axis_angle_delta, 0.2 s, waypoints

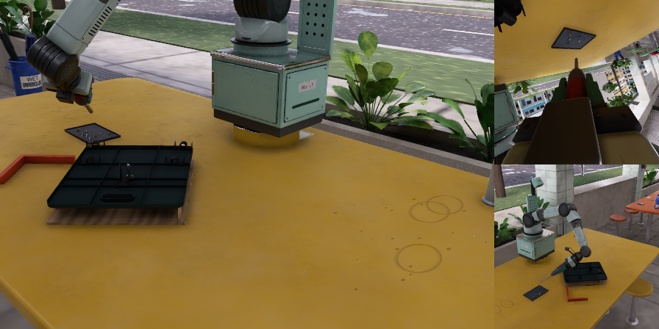R 439 -232 158, -55 -63 -54, 66 -73 17, 35. Camera 1030 854 479, -69 -61 -39, -67 74 2

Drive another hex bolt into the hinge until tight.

position: 0.4 4.4 2.6; rotation: 0.34 -0.87 0.35 8.1; gripper: 2.5
